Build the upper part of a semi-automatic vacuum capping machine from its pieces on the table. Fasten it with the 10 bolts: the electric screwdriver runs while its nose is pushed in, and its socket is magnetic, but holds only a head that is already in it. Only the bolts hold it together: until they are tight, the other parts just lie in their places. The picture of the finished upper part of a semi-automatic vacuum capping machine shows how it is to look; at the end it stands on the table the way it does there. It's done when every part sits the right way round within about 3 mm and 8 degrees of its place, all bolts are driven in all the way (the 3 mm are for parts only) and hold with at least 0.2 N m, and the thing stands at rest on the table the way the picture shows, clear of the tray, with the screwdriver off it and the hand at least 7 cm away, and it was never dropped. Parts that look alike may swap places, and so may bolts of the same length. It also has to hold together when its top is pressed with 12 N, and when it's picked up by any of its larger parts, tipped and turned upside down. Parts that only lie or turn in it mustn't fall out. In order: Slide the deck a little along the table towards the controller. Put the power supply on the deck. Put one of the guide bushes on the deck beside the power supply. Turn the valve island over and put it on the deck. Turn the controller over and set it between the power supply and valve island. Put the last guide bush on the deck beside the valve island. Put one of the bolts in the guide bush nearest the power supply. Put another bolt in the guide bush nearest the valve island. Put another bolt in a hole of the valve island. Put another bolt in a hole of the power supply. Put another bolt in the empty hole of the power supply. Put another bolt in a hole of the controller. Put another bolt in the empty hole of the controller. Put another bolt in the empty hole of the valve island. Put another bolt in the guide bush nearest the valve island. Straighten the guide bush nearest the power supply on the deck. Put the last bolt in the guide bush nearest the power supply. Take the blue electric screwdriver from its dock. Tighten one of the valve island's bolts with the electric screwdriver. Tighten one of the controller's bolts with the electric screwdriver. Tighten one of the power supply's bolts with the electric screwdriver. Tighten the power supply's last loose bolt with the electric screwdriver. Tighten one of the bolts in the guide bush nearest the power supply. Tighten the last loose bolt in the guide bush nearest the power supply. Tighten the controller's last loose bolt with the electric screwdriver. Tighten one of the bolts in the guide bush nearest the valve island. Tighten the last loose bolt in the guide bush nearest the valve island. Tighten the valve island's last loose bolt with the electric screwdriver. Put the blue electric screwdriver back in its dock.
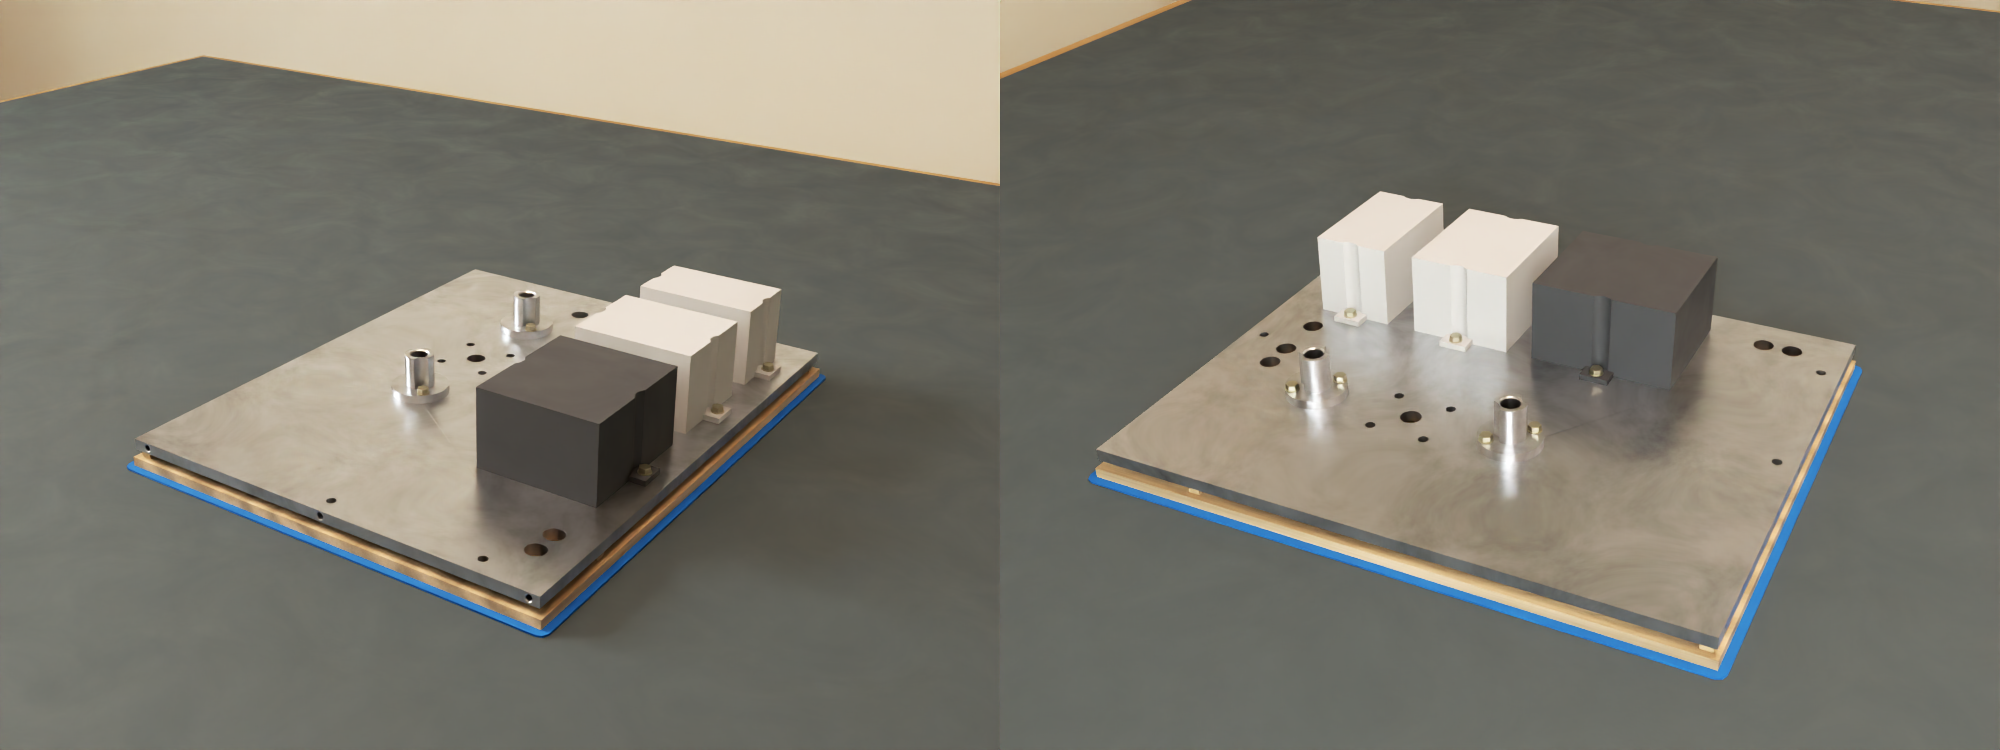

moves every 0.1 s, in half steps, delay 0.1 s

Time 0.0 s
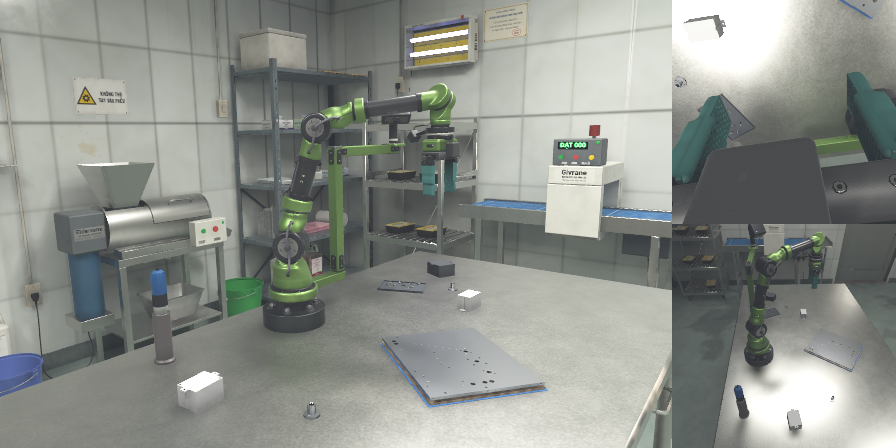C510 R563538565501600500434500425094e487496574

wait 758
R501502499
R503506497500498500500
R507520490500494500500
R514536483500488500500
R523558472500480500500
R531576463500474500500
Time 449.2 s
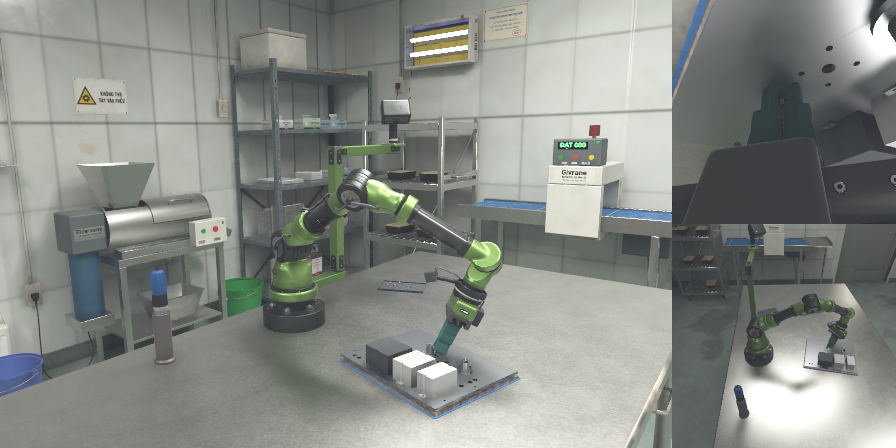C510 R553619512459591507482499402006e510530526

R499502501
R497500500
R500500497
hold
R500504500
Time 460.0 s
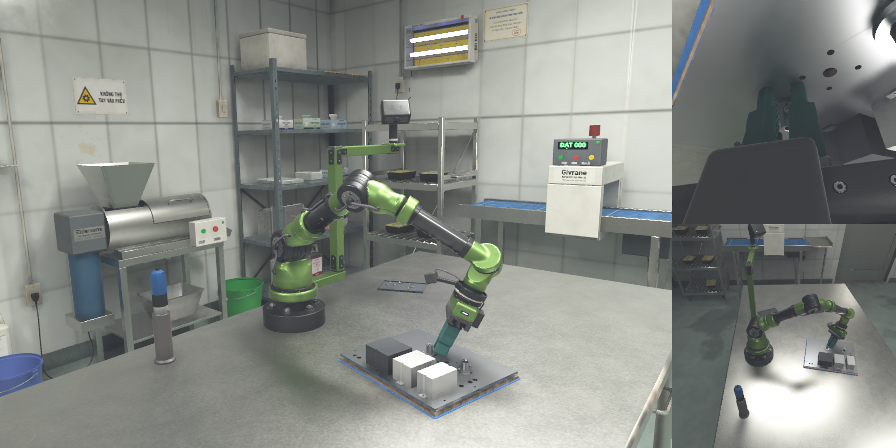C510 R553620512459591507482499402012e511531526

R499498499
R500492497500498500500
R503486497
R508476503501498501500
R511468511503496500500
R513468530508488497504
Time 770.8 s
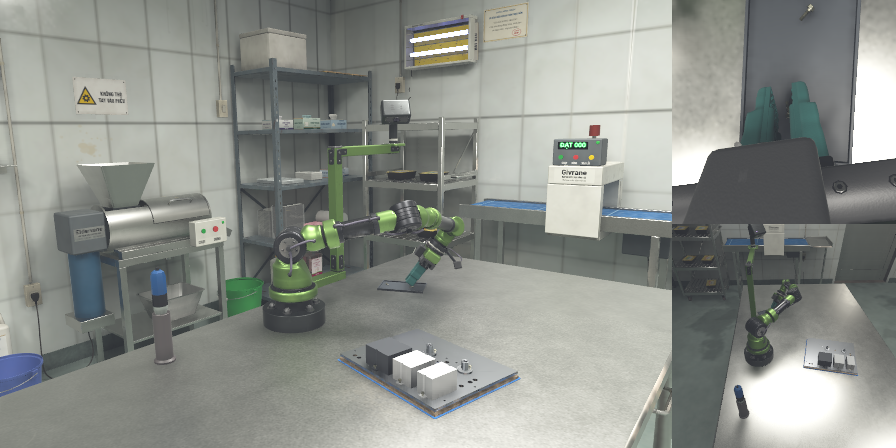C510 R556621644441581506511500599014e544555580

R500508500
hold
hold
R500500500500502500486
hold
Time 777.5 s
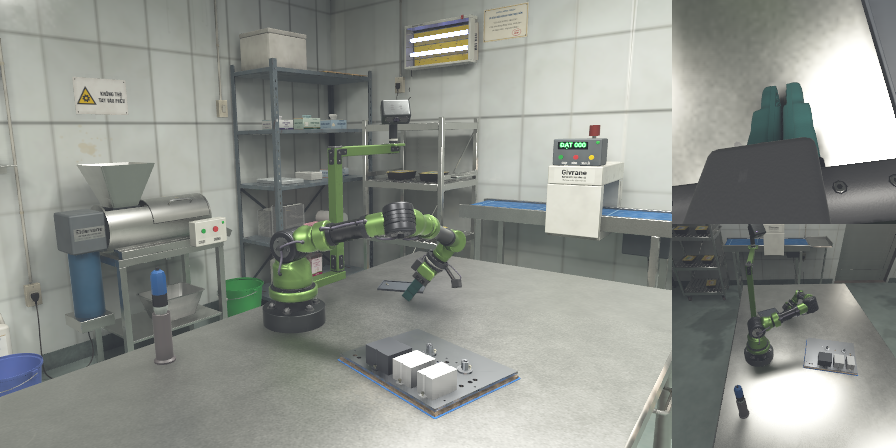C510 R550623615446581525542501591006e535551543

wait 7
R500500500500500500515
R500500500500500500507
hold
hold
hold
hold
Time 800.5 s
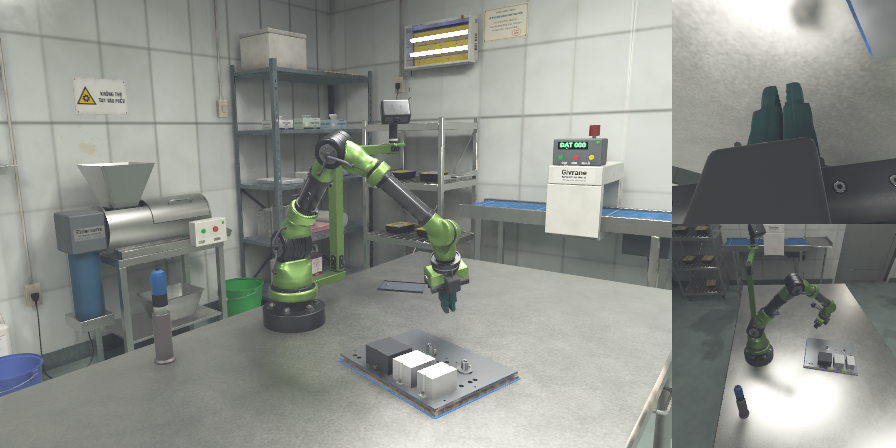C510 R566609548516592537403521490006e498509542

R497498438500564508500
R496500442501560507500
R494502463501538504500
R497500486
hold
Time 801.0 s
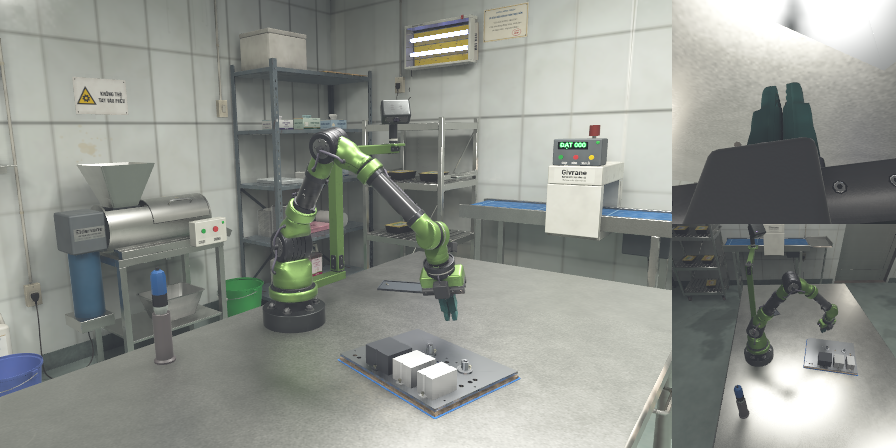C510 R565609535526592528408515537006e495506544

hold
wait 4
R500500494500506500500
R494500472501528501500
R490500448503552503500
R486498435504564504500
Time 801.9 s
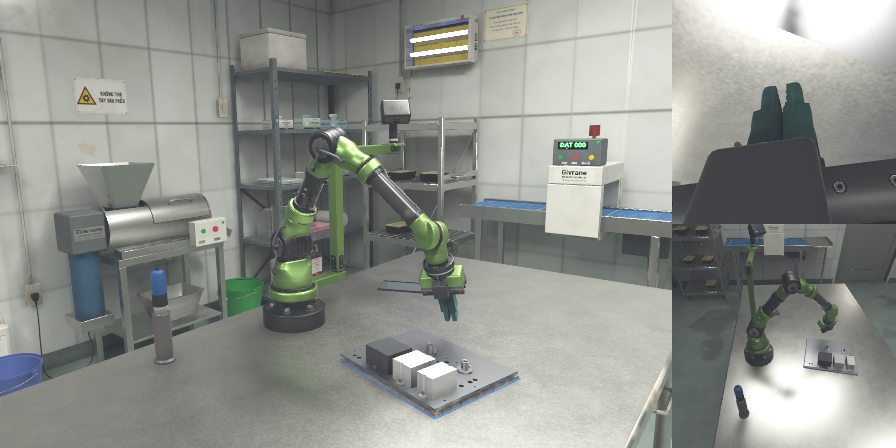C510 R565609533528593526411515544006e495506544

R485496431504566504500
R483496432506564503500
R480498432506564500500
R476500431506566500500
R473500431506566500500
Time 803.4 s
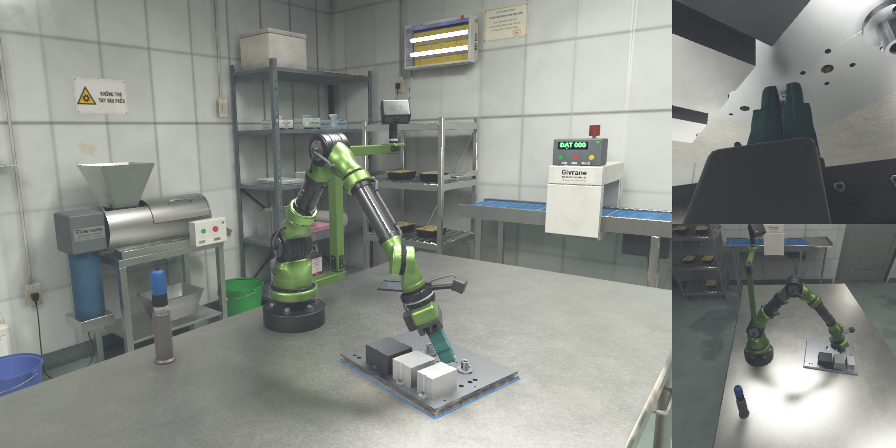C510 R555616493541591491518502598006e496509539

hold
hold
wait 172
R500498500
R499492501
R494484506
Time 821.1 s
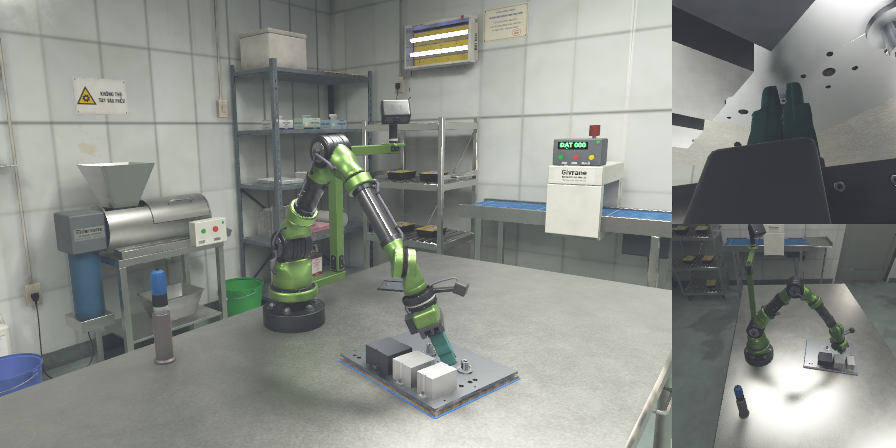C510 R555617493541591491517502598006e496509539

R484480516
R470478530
R459480547
R449484562
R446492568
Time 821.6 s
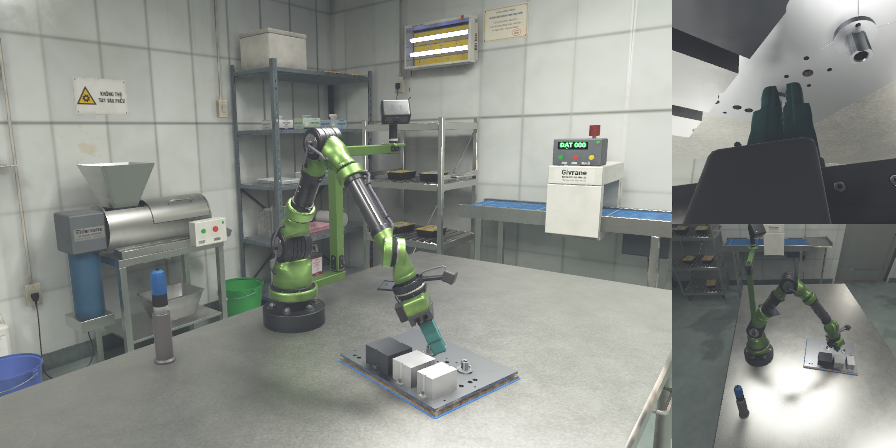C510 R551613498542591491517502598006e491504545

R453500564501502501500
R467510549
R484520532
R497526517
R506526506
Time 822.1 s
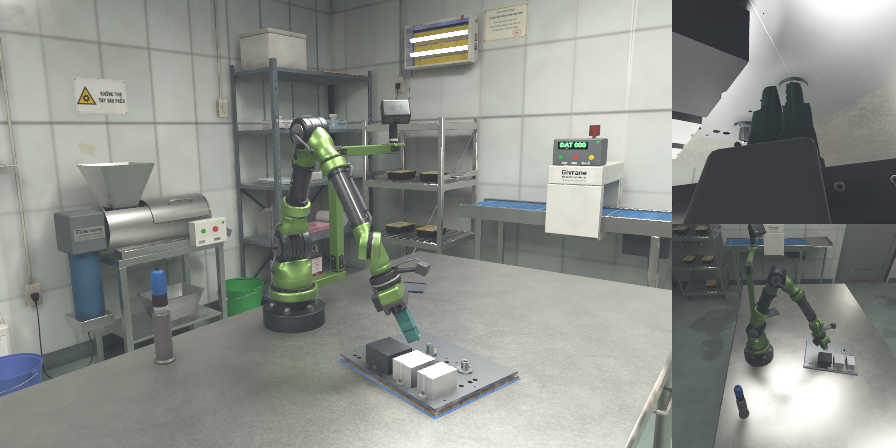C510 R540613514541591491518502598006e484499553

R507520499
R506510497
R503504500
hold
hold
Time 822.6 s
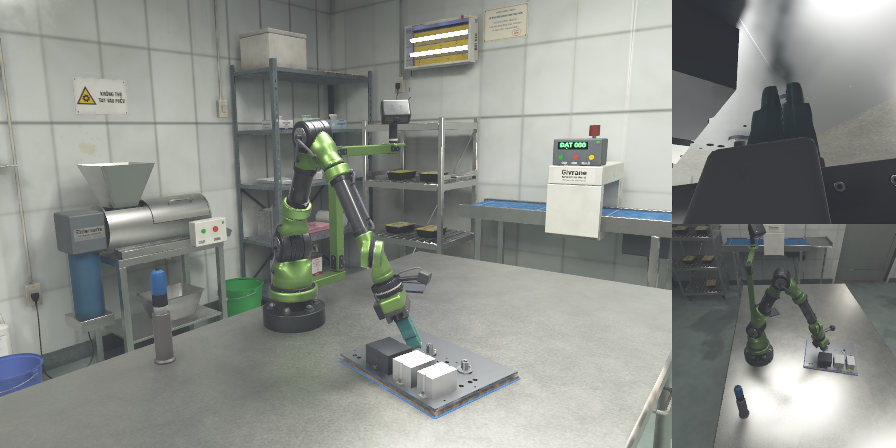C510 R541618514541591491518502598006e485501549

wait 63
R503500500
R504500499
R507502499
R510504499
R507506499
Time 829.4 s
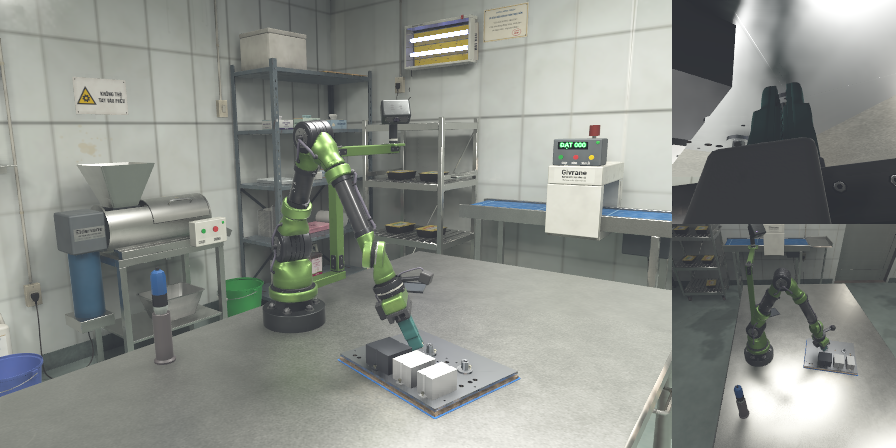C510 R542618514541591491518501598006e486501548

R504506499
hold
hold
R500500500
R500502500
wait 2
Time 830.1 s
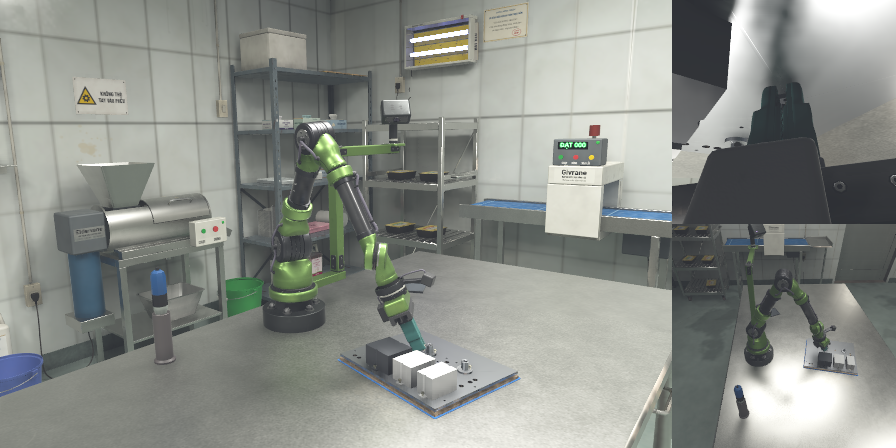C510 R543619514541591491518502598006e487502547

hold
R499502499
hold
R500504500
hold
hold
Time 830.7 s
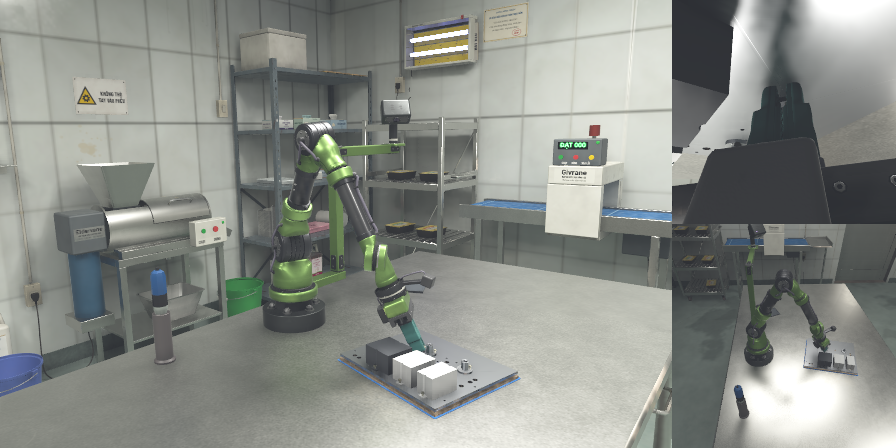C510 R543620514541591491518502598006e487502546

hold
hold
hold
hold
hold
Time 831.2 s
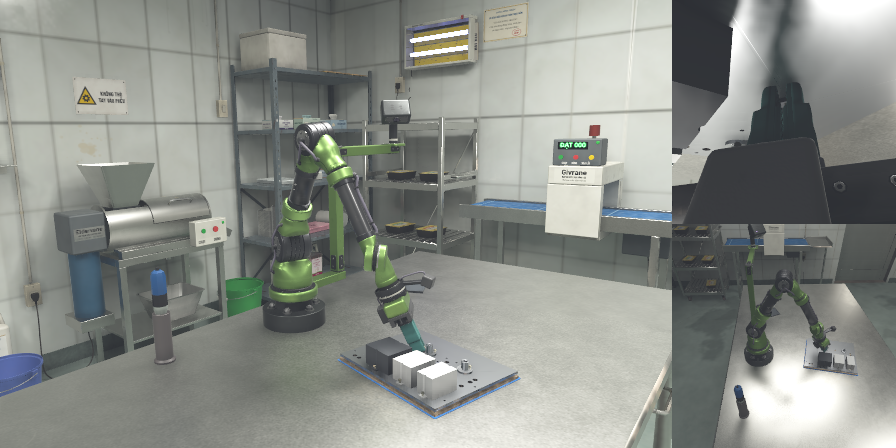C510 R543620514541591491518502598006e487502546

hold
R500500500500502500514
R500500500500502500506
hold
hold
hold
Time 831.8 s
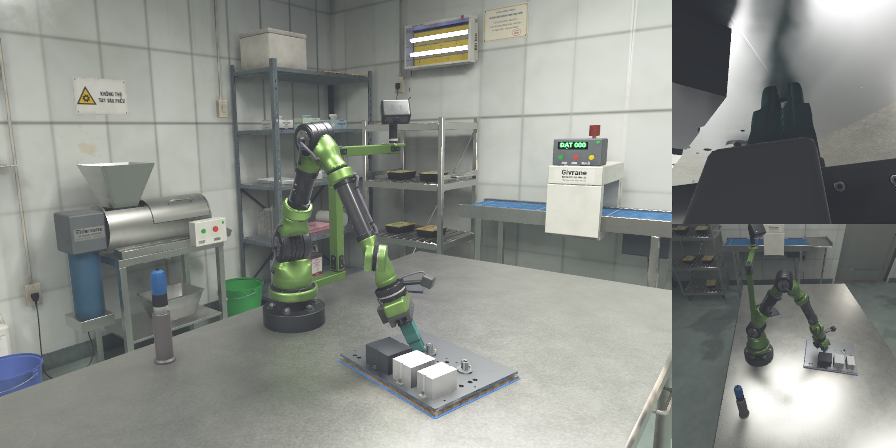C510 R543620514541591491519501598006e487502546

hold
hold
hold
hold
hold
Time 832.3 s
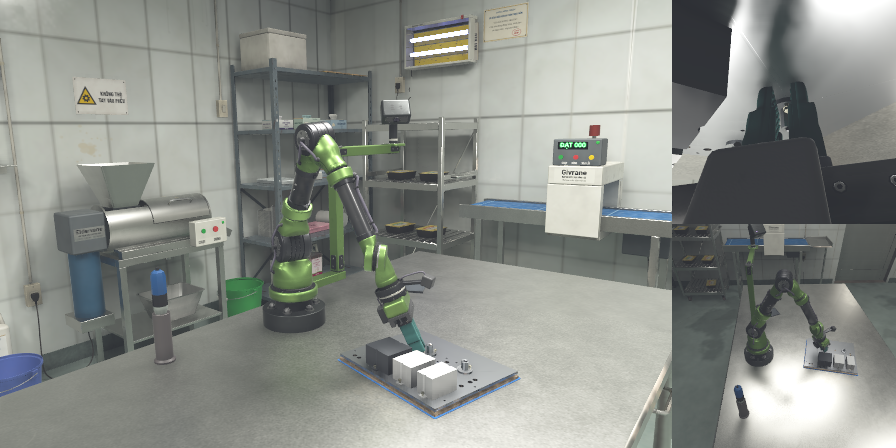C510 R543620514541591491519502598012e487502546

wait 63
R499496501
R496488501
R493480501
R493470499500498503500
R499464490501496507518
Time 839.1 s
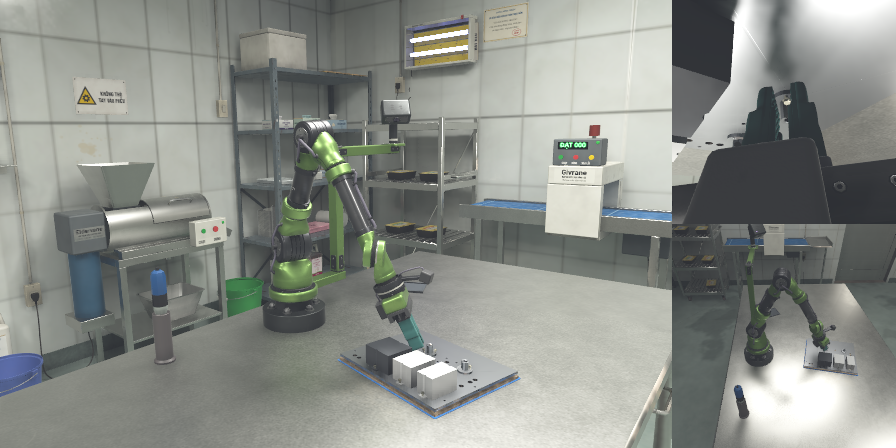C510 R542617514541591491519502598012e486501549

R516464476504494513500
R533470462506490520500
R547476451506488528500e555526479
R554480441507486533500
R558482437508484534500
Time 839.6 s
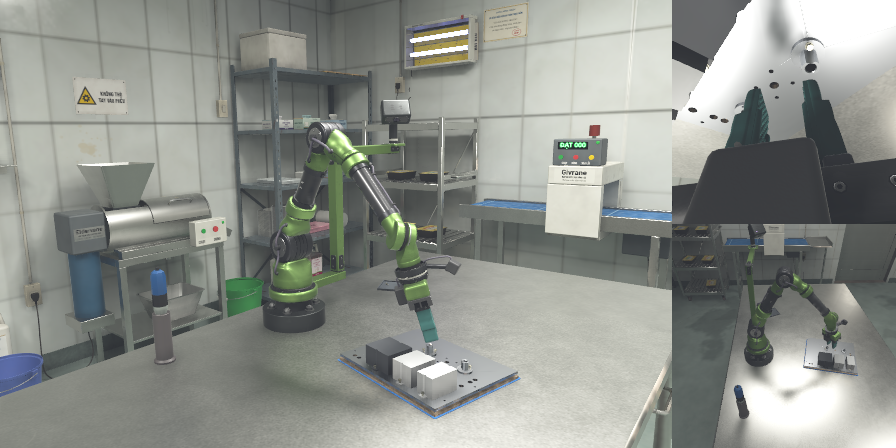C510 R550608505525597498511500599030e493502552

R557488441510484533500
R550498451508486525500
R537506463507490518500
R523514477504494510500
R511516489501498504500
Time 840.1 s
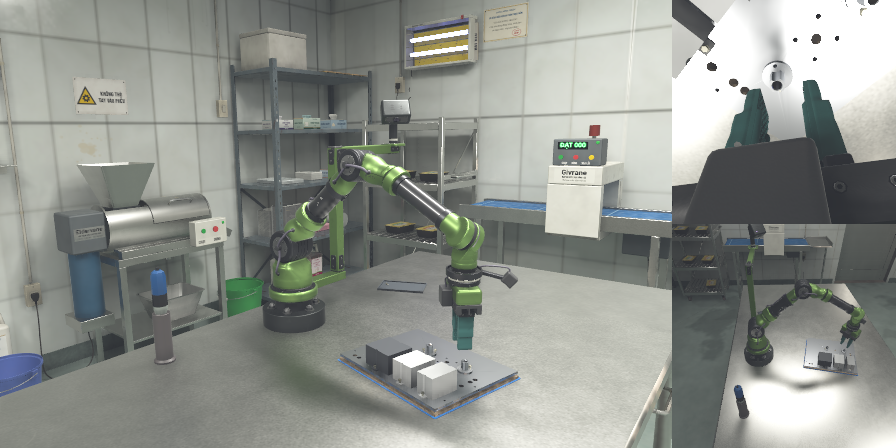C510 R562607492500600507499493600030e512518540

R504512496
R503506500500500500500
hold
hold
R500500500
hold
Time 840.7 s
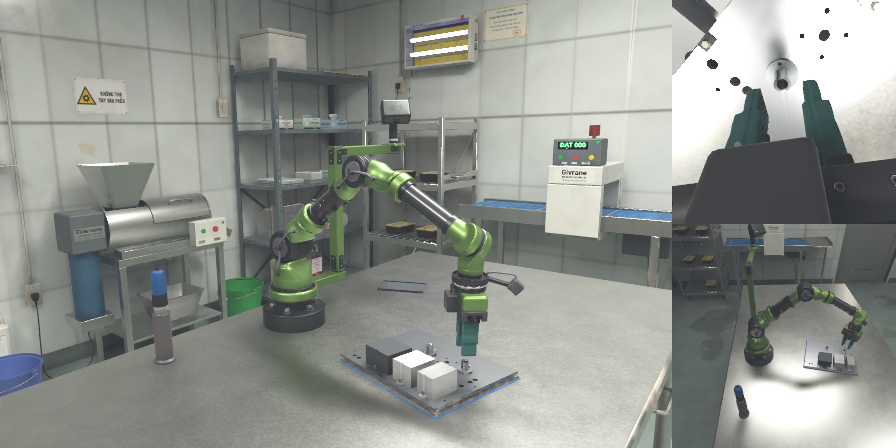C510 R563610491499600508499492600030e514522538

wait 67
R500502500
R500504500
R500512500
R499528501
R499538501
R499538501
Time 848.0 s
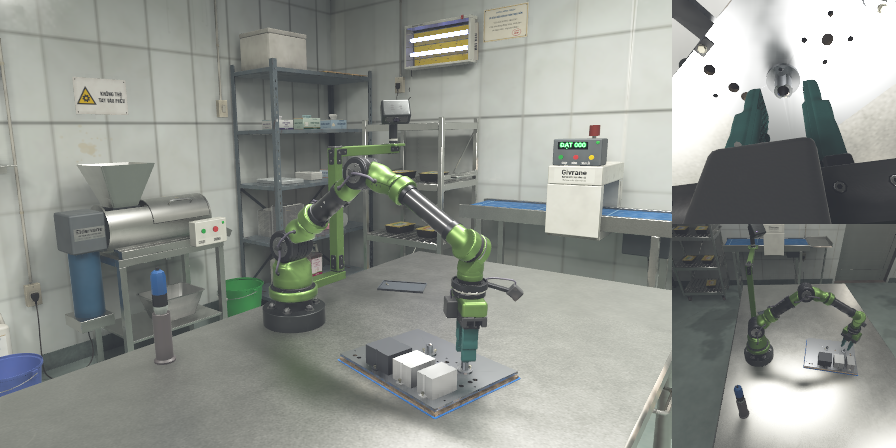C510 R562614491499600508499492600030e515522538

R500528500
R500518500
R500508500
hold
R500500500500500500470
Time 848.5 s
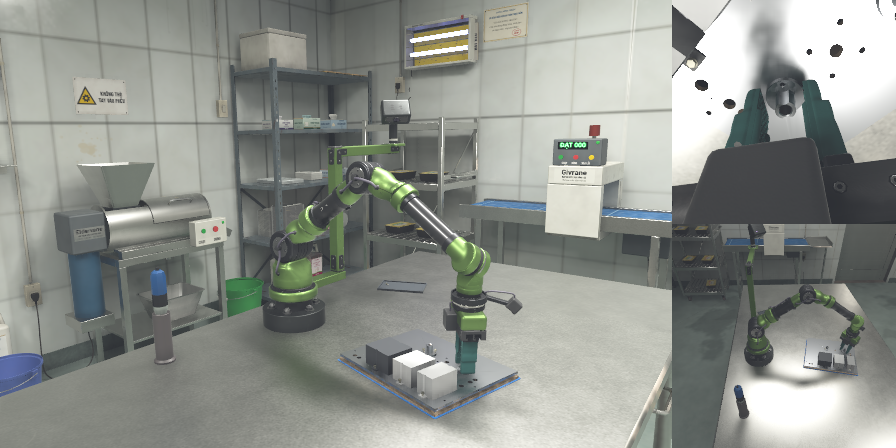C510 R562619491499600508499492600030e516525537

hold
hold
hold
hold
hold
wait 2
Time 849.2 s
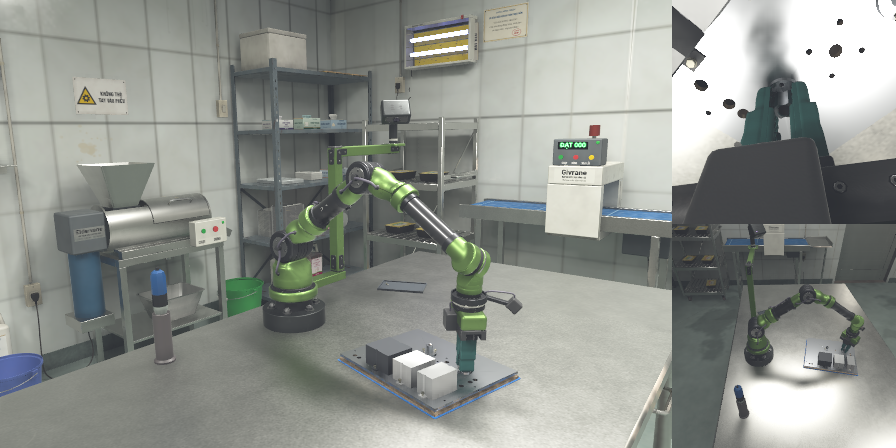C510 R562619491499600508499492600014e516525537

hold
hold
hold
hold
hold
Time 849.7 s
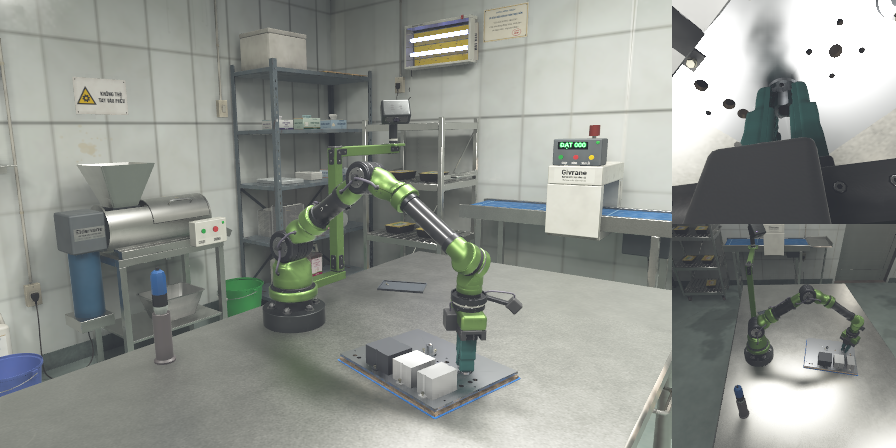C510 R562619491499600508499492600014e516525537

hold
hold
hold
hold
hold
R500498500
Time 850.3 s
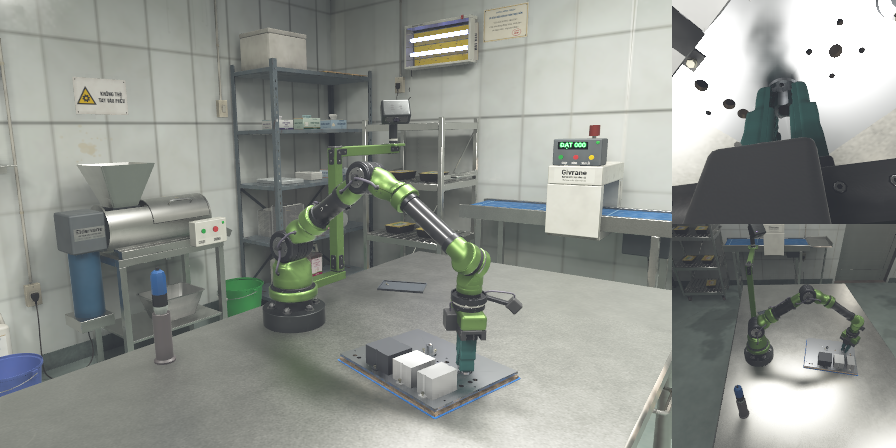C510 R562619491499600508499492600014e516525537

R500496500499502501500
R500494500497504500500
R501496501497508500500
R501498501494512500500
R501498501494514500500
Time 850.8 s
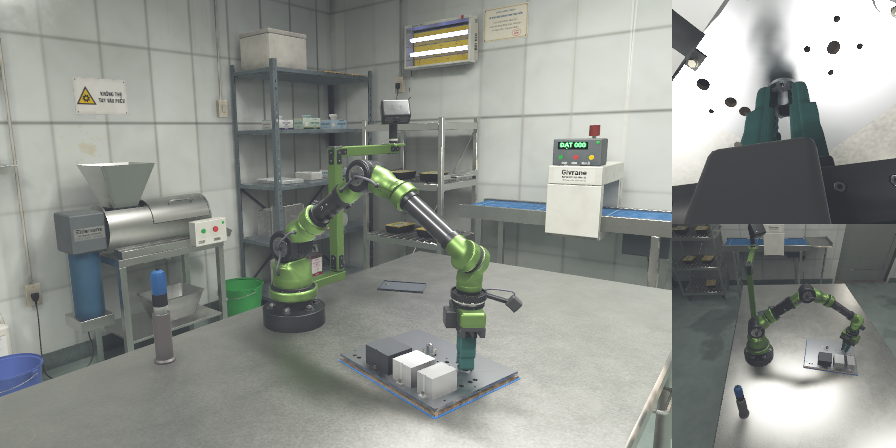C510 R562618491499600506503494600014e516524538

R501498501494514500500
R501500501494514500500
R501500501494514500500
R503500500496508499500
R500500500497504500500
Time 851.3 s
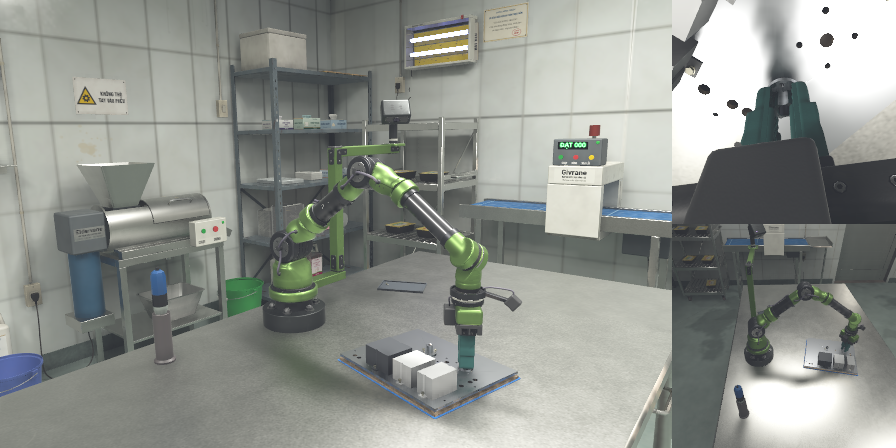C510 R563618492500600501515499599014e517523541

hold
hold
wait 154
R500502500
R500504500
R500506500500498500500
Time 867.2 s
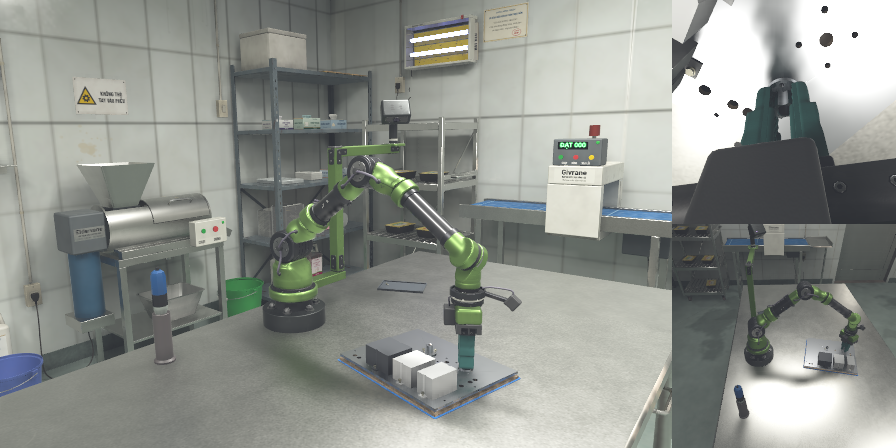C510 R563618492500600500517500599014e517522541

R500506500
R500506500
R500504500
R500504500
hold
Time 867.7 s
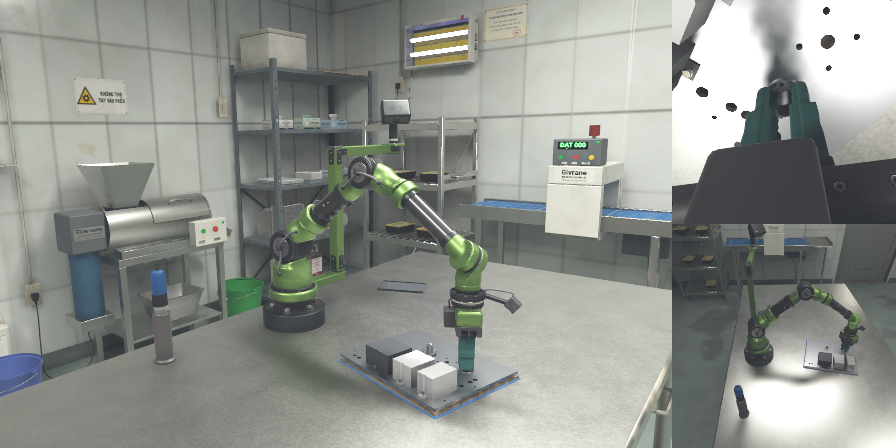C510 R563619492500600500516500599014e517523541

hold
hold
hold
hold
hold
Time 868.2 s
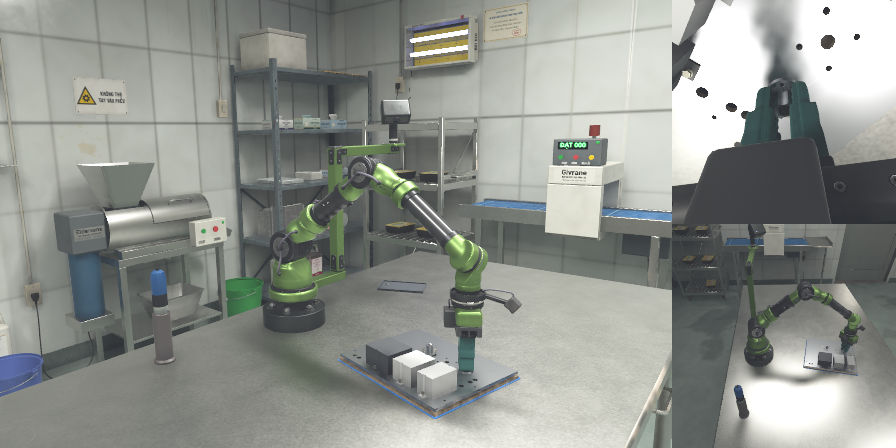C510 R563619492500600500516500599014e517523541

hold
hold
hold
hold
hold
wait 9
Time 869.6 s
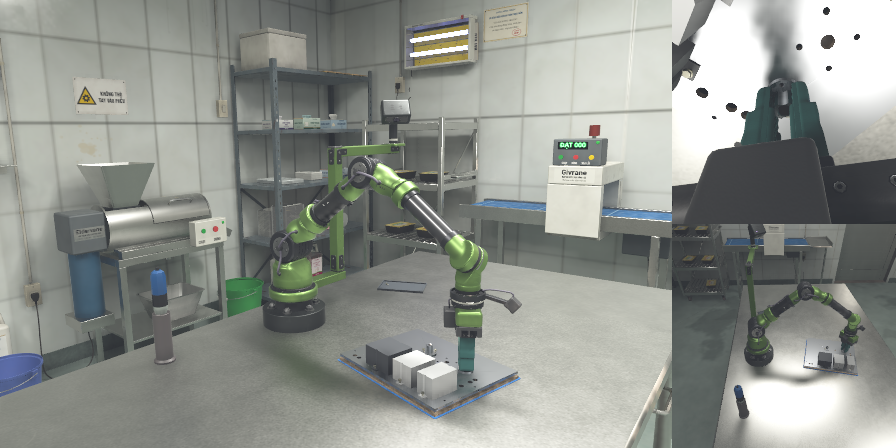C510 R563619492500600500516500599014e517523541

hold
hold
hold
hold
hold
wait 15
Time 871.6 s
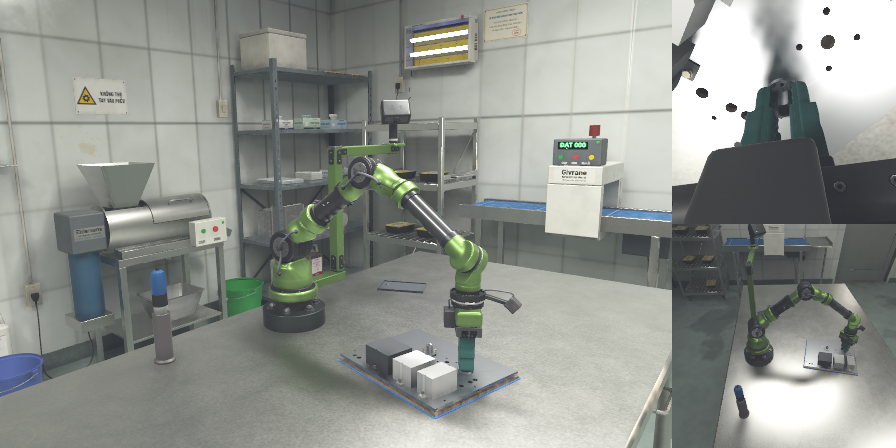C510 R563619492500600500516500599014e517523541

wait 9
R500502500
hold
hold
hold
hold
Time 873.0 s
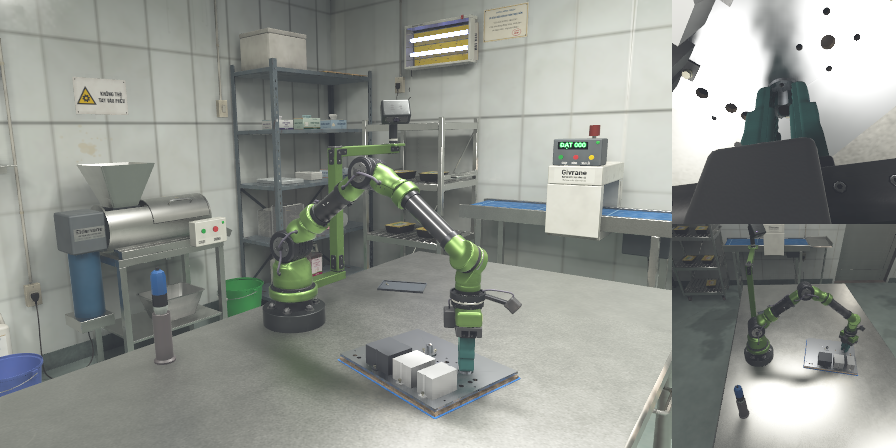C510 R563620492500600500516500599014e517523541

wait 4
R500502500501498501514
R500502500501498501513
R500502500500500500500
hold
hold
